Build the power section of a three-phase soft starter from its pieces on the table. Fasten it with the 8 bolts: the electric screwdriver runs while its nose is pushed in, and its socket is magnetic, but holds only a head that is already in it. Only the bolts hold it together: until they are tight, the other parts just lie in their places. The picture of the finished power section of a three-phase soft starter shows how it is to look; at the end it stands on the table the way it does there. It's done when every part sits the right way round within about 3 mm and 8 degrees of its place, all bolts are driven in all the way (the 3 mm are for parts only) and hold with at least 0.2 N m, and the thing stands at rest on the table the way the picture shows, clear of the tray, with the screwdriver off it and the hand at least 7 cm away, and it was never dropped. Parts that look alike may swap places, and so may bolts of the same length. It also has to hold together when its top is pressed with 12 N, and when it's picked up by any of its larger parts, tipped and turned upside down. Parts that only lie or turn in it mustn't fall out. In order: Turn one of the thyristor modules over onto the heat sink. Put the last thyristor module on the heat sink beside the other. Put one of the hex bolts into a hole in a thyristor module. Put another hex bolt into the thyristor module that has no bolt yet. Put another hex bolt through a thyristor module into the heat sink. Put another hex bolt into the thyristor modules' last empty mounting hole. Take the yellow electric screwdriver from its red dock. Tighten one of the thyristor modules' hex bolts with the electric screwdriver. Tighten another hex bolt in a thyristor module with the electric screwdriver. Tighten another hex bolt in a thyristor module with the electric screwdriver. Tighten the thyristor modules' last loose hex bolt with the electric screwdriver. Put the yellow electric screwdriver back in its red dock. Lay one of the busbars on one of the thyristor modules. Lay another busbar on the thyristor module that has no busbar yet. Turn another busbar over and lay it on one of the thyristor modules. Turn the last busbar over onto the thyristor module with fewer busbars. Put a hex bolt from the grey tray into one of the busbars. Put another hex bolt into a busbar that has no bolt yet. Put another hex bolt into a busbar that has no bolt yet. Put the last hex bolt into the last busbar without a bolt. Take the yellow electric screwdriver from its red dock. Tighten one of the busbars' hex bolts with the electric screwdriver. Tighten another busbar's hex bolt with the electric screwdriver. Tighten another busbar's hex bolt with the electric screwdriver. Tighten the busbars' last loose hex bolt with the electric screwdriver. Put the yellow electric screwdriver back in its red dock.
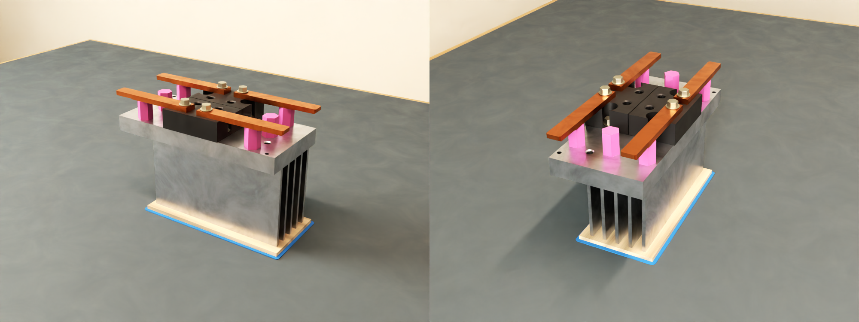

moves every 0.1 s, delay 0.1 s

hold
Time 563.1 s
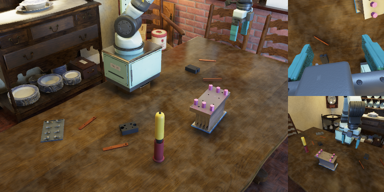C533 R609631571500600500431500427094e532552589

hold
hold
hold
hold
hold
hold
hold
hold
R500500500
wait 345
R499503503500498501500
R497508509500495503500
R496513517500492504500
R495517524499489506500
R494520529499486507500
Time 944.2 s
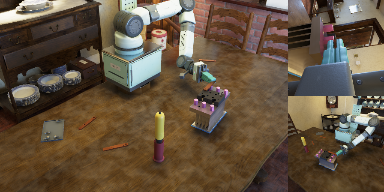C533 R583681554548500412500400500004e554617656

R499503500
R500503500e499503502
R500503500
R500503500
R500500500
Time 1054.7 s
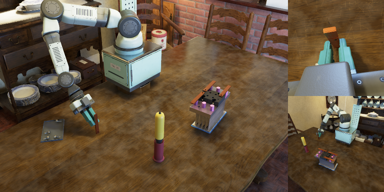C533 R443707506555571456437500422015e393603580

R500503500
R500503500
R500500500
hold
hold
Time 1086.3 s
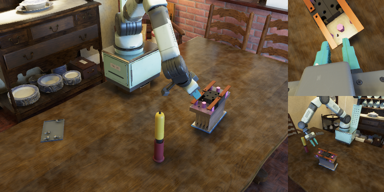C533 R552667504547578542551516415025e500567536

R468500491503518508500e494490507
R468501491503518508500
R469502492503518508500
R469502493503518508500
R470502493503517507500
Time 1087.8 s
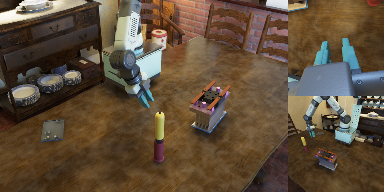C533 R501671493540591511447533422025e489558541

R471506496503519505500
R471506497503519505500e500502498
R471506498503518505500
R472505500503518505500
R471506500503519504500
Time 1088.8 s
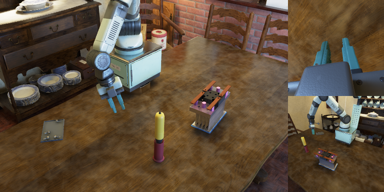C533 R471677491528596497406526478025e485560539

R471505504503519504500
R472505504503519504500
R470506503502519504500
R470507504502519504500
R470507504502519504500e498509492
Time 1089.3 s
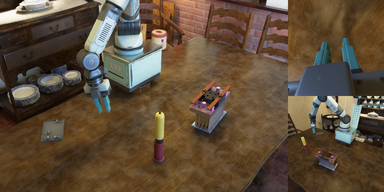C533 R455680493519598493403520513025e483562537

R470507504502519503500
R470508505502519503500
R469509506502519504500
R470509506502519504500
R470510506501520503500
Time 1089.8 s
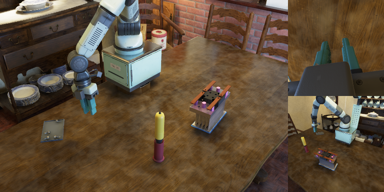C533 R440684496510599492412513546025e480567532

R470510505501520503500
R470511505501519504500
R468511506501519504500
R466512507501520503500
R467512506501519503500e490520488
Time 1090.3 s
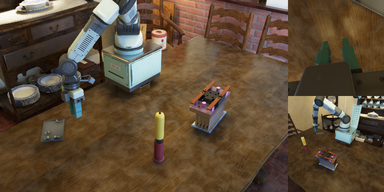C533 R423690499501600492433507574025e475574527

R466513505501519503500
R466513506501519504500
R464514507501519504500
R464516508501519504500
R468521507500518503500
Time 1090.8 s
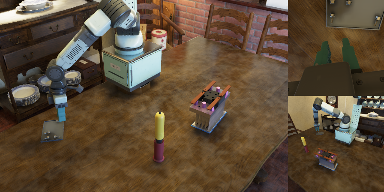C533 R405697502493600495463502593025e469585521

R472529506500515503500
R481532504500511502500
R490530502
R497520500500501501500e497516496
R500509499
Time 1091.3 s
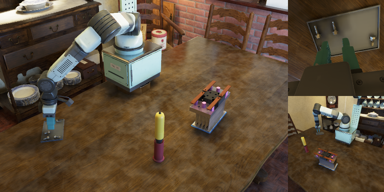C533 R393711505489599498486500599025e460599518

hold
hold
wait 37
R500501500500500500495
R500505501
R500510501
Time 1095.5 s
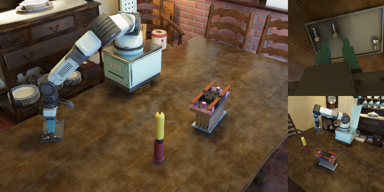C533 R393713504488599498486500599025e460601517

R500513501500499500500
R500512500
R500508500
hold
hold
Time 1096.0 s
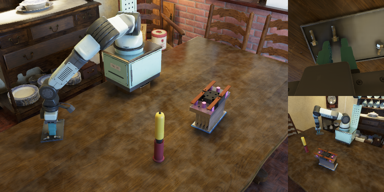C533 R393718505488599498485500599020e458604516

R500500500500500500480
hold
hold
hold
hold
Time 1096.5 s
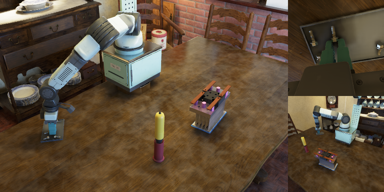C533 R393719505488599498485500599010e458604516

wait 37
R500494500
R500485501
R506475499499500499500
R515468497497499499500
R527466493496499498500e521466508
R538470490494499497500
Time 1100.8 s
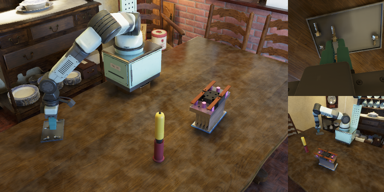C533 R396709504489599496484502599010e461596518

R545474489493499495500
R547476489493498495500
R549478490493498494500e522470515
R550479490493499493500
R551481490493498492500
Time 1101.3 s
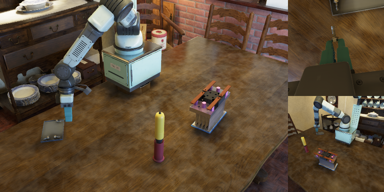C533 R418695499497599484482516597010e473577525

R550481490493498491500
R550482490494498491500
R550482491494498490500
R552482492495497489500
R552482492495498488500
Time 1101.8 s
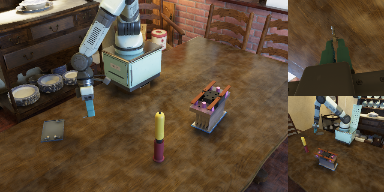C533 R445685494512595472483530594010e481564534

R553483493496498488500e513487513
R553484494497497488500
R554485495498496487500
R553485497499497487500
R554485499500497486500
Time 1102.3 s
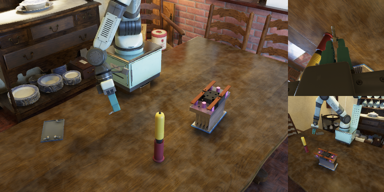C533 R473676490534588467486539591010e487557542

R556485502501496486500
R554485505502496486500
R552486508503496487500
R552486510504495486500
R552486512505495486500
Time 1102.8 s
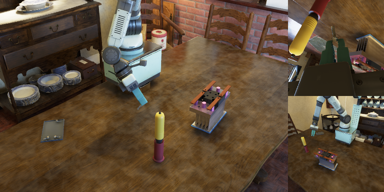C533 R501669492556578472490540591010e490554546

R551486514506495487500
R552486515506495487500
R553487515507494487500
R553489515508494488500
R553491516509493489500
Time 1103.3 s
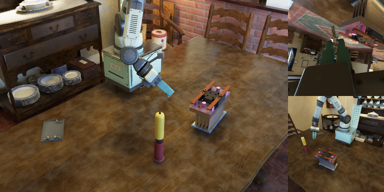C533 R529661499575565486490532594010e495553548

R552493516510493489500
R551494516510494490500
R552496518511493490500
R551497519511493491500
R550498519511493492500
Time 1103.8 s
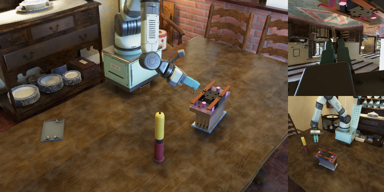C533 R556658508586550507483517597010e502558545

R548500518511494493500e522516493
R546505517510494494500
R535514514508495496500
R522523509505497497500
R510527504
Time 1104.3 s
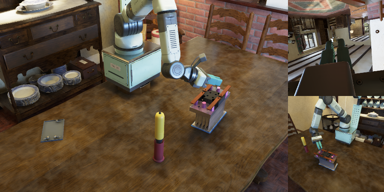C533 R580660517589537525472501596010e513568541

R503525501
R500518500500500500500
hold
hold
hold
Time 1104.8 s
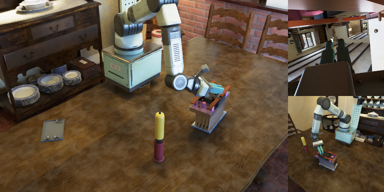C533 R583670518590535527471500596010e516576535

hold
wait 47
R500501500
R500503499
R500504499
R500504500
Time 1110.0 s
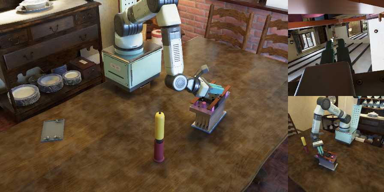C533 R583671518590535527471500596010e516576535

R500504500
R500504500
R500504500
R500503500
R500503500
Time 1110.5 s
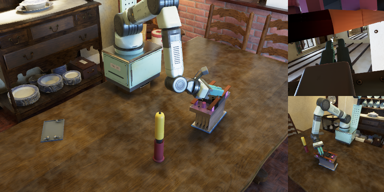C533 R583673518590535527471500596010e516578534

R500503500
R500504500
R500503500
R500503500
R500503500
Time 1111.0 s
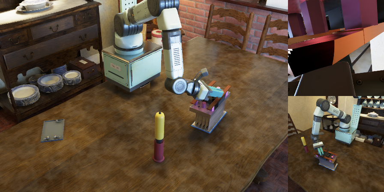C533 R583675518590535527471500596010e517579533

R500503500
R500503500
R500504500
R500500500
hold
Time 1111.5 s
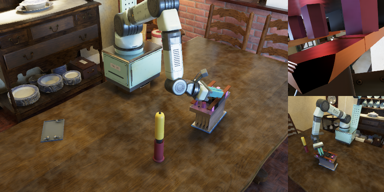C533 R583675518590534527471500596010e517580533

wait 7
R500500500500500500515
R500500499500500500507
hold
hold
R500500500500500500500
hold
hold
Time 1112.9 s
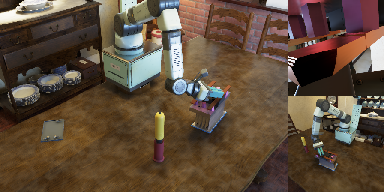C533 R583675518590535527471500596017e517580533

hold
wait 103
R499496499
R496488498
R488482495498501501500
R475479490496503502500
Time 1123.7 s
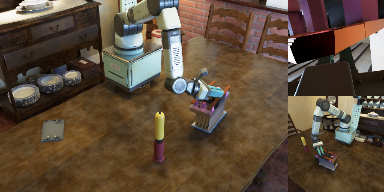C533 R582673518590535527471500596017e516578534

R463482487493504504505
R455488485491505506500
R452494483490506507500
R449498480489507508500
R450499480489506509500
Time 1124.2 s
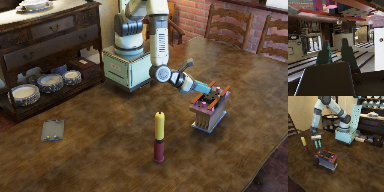C533 R563665511588545514479511597022e506566539

R450501481490506509500
R449502480490506510500
R451504481490505511500
R449505481491505512500e491492505
R447506482492505512500
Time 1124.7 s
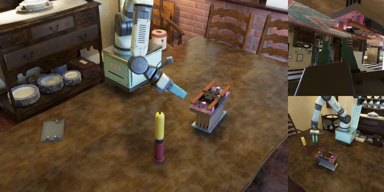C533 R537666500580560495486527595022e497559542

R446508483493505512500
R448510484494505512500
R448511484495504513500
R446512485495504514500
R446512487496504513500
